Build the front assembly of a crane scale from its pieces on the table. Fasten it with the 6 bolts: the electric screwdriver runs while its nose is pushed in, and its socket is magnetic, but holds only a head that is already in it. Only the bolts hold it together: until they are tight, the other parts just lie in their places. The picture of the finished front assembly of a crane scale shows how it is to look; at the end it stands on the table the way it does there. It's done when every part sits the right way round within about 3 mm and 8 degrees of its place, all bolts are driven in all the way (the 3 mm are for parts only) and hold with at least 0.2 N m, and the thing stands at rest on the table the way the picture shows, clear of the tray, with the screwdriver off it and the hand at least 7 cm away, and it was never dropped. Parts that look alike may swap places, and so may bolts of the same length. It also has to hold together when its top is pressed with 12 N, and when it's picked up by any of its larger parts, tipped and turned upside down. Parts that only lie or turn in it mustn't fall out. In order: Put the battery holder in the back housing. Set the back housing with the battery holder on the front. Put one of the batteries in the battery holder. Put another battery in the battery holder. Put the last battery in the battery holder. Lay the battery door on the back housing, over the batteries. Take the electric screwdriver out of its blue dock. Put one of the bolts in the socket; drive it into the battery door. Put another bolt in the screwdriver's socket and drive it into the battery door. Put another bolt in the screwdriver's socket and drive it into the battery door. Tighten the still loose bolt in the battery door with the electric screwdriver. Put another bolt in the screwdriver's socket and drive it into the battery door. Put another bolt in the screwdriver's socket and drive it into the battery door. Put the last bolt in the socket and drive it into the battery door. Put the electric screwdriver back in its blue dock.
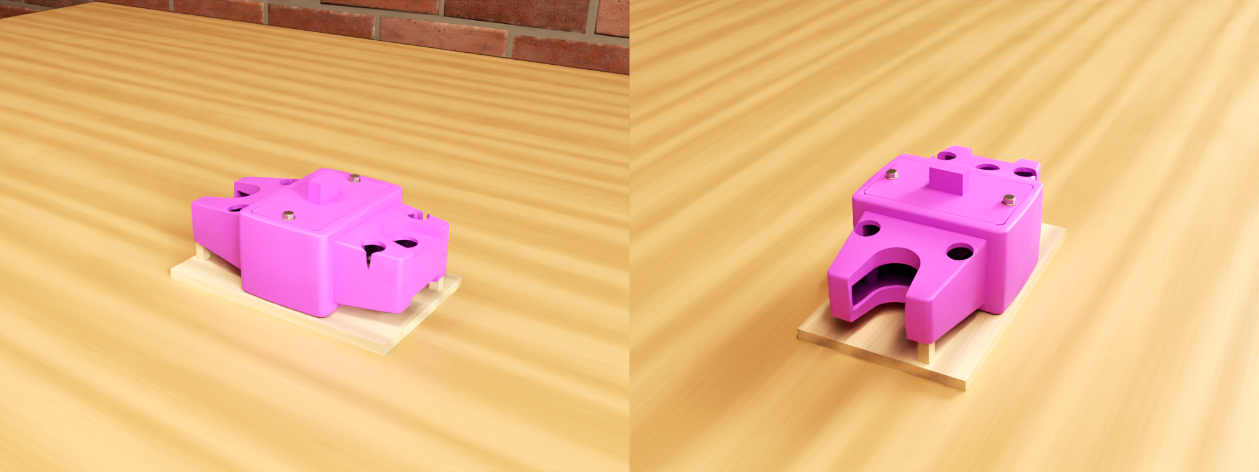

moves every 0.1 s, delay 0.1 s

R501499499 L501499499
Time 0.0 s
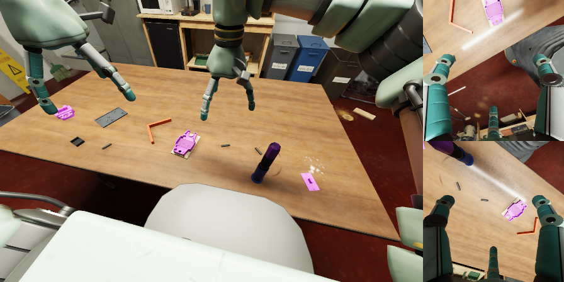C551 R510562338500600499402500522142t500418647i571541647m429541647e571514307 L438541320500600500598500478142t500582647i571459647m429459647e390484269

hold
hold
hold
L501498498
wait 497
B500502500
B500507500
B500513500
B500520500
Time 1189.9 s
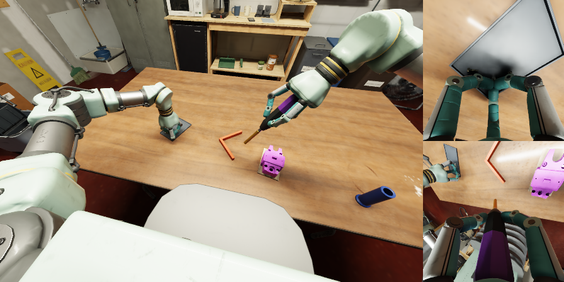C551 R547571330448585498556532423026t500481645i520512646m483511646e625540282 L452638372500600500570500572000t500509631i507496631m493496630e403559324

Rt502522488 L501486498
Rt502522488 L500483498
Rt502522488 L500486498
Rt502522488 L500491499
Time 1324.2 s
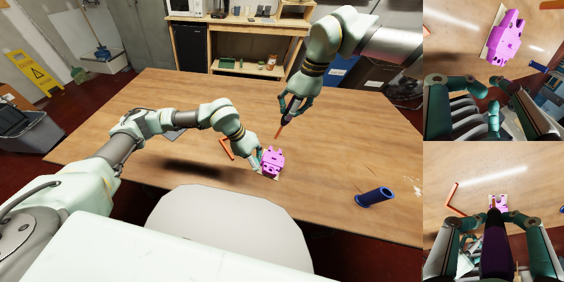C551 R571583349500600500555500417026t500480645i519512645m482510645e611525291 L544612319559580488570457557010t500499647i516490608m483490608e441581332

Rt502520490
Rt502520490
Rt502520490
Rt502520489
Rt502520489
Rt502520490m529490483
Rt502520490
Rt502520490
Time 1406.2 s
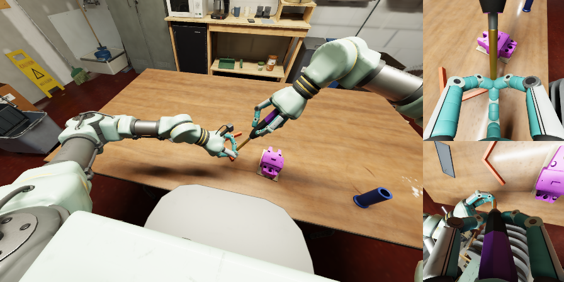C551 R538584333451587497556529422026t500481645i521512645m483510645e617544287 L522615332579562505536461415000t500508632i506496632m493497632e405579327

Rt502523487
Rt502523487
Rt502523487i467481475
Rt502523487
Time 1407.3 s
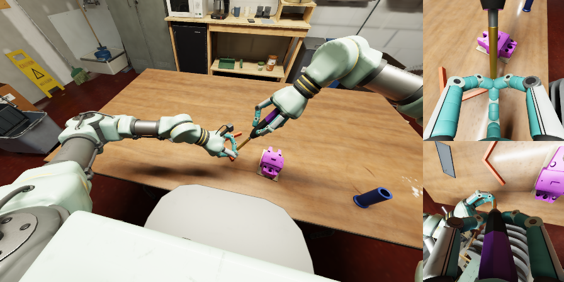C551 R538583333451587497556529422026t500481645i521512645m483510645e617544287 L522616332579562505536461415000t500508632i507496632m493497632e405579327

R503493499t502522488
R503492499t502522487m528489482
R503491498t502522487
R502491496t502522487
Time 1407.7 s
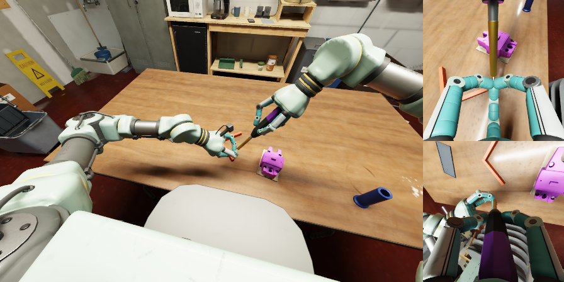C551 R539582333451587497556529422026t500481645i520512645m483510645e618543286 L522616332579562505536461415000t500508632i506496632m493497632e405579327

R502491496t502522487 Lt500496498i495503496m506502496
R500498499t502522487 Lt500496497i494504495m506503495
Rt502522488 Lt500495497i493504495m507503495
R499501500t502522488 Li492505494m508504494
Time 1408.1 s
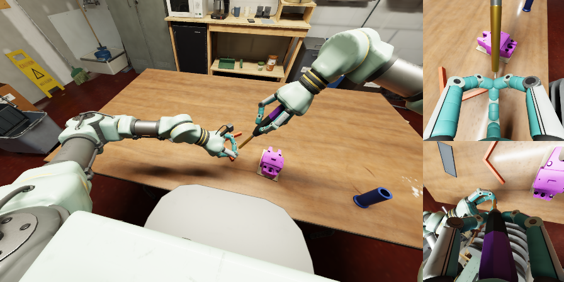C551 R540580333450587497556529422026t500481645i520512645m483510645e618542285 L522616332579562505536461415000t500508632i506496632m493497632e405579327

Rt502522488 Lt500495497m509504494
Rt502522488 Lt500495497i492505494m509505494
Rt502522488 Lt500494496i491505493m510505493
Rt502522488 Lt500493496i490505492m510506492
Rt502522488 Lt500493495i490506491m511506491
Rt502522487 Lt500492495i489506491
Rt502522487 Li489507490m512507490
Rt502522488 Lt500491494i488507490m513507490
Rt502522488 Li487507489m514508489
Rt502522488 Lt500491493i487508488m514508488
Rt502522488 Lt500490493i486508488m515508488
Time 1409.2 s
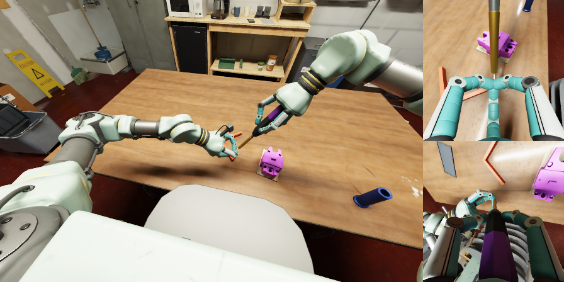C551 R540581333450587497556529422026t500481645i520512645m483510645e618543286 L522616332579562505536461415000t500506631i505497632m494497632e405579327

Rt502522488 Lt500489492i485509487m515509487
Rt502522488 Li485509486m516509486
Rt502522488 Lt500488491i484509485m517509485
Rt502522488 Lm517510485
Rt502522488 Li483510484m518510484
Rt502522488 Lt500487490i482510483m518511483
Rt502522488 Li482511482m519511482
Rt502522488 Lt500486489i481511482
Rt502522488 Li481511481m520511481
Rt502522488 Lt500485488i480511480m521512480
Rt502522488 Li480512479m521512479
Rt502522488 Lt500484487i479512478m522512478
Rt502522488 Lm522513477
Rt502522488 Lt500484486i479513477
Rt502522488
Rt502522488
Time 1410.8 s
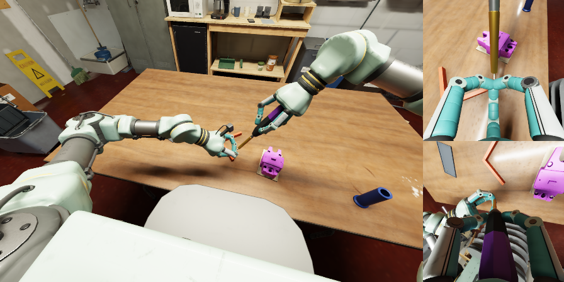C551 R540581333450587497556529422026t500481645i520512645m483510645e618543286 L522616332579562505536461415000t500505631i505497632m494497632e405579327

Rt502522488
Rt502522488
Rt502522488
Rt502522488
Rt502522488
Rt502522488
Rt502522488
Rt502522488
Rt502522488
Rt502522488
Rt502522488
Rt502522488
Rt502522488
Rt502522488
Rt502522488
Rt502522488
Rt502522488
Rt502522488
Rt502522488
Rt502522488
Rt502522488
Rt502522488
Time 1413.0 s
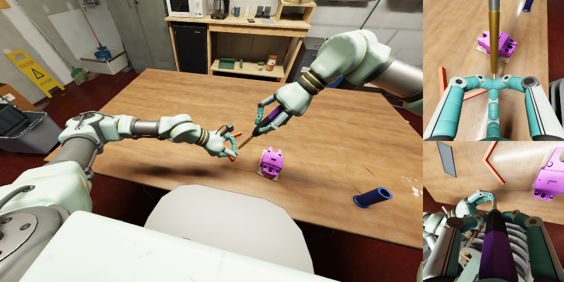C551 R540581333450587497556529422026t500481645i520512645m483510645e618543286 L522616332579562505536461415000t500505631i505497632m494497632e405579327

Rt502522488
Rt502522488
Rt502522488
Rt502522488
Rt502522488
Rt502522488
Rt502522488
Rt502522488
Rt502522488
Rt502522488
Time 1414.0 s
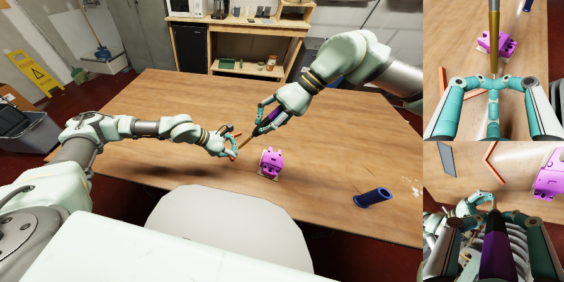C551 R540581333450587497556529422026t500481645i520512645m483510645e618543286 L522616332579562505536461415000t500505631i505497632m494497632e405579327

Rt502522488
Rt502522488
Rt502522488
Rt502522488
Rt502522488
Rt502522488
Rt502522488
Rt502522488
Rt502522488
Rt502522488
Rt502522488
Rt502522488
Rt502522488
Rt502522488m529489482
Rt502522488
Rt502522488
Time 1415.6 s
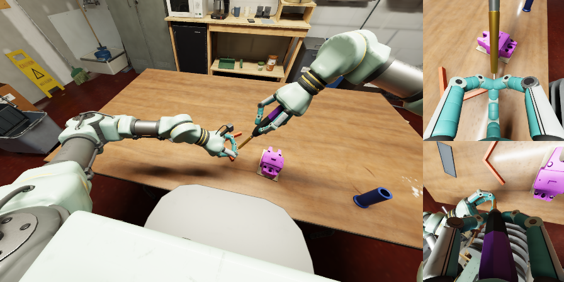C551 R540581333450587497556529422026t500481645i521512645m483510645e618543286 L522616332579562505536461415000t500505631i505497632m494497632e405579327

Rt502522488
Rt502522488
Rt502522488
Rt502522488
Rt502522488
Rt502522488
Rt502522488
Rt502522488
Rt502522488
Rt502522488
Rt502522488
Rt502522488
Rt502522488
Rt502522488
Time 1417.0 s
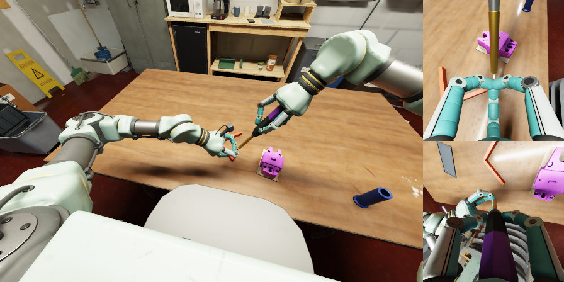C551 R540581333450587497556529422026t500481645i521512645m483510645e618543286 L522616332579562505536461415000t500505631i505497632m494497632e405579327

Rt502522488
Rt502522488
Rt502522488
Rt502522488 Li479512478m522513478
Rt502522488 Lt500489490i484509484m517510484
Rt502522488 Lt500498497i495503495m506503495
Rt502522488 Lt500505501i504498500m497498500
Rt502522488 Lt500505501i505497501m496498501
Rt502522488
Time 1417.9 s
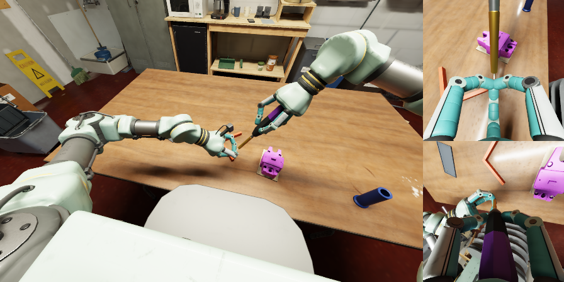C551 R540581333450587497556529422026t500481645i521512645m483510645e618543286 L522616332579562505536461415000t500507631i506497632m493496632e405579327

Rt502522488 Lt500505501i504497501m496498501
Rt502522488 Lt500504500i504498500m496497500
Rt502522488 Lm497498500
Rt502522488 Lt500502500
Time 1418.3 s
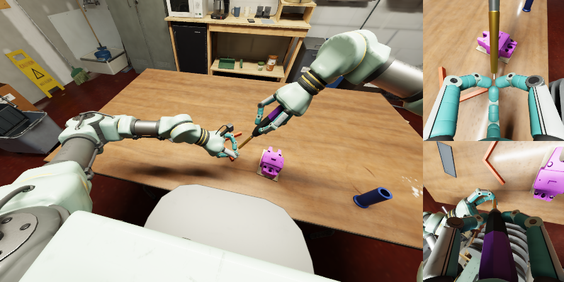C551 R540581333450587497556529422026t500481645i521512645m483510645e618543286 L522616332579562505536461415009t500513633i511494633m489494633e405579327

Rt502522488 L499499499i501499500
Rt502522488 L497500499
R500497499t502522488 L494501499
R501495500t502522488 L492501499499499500500
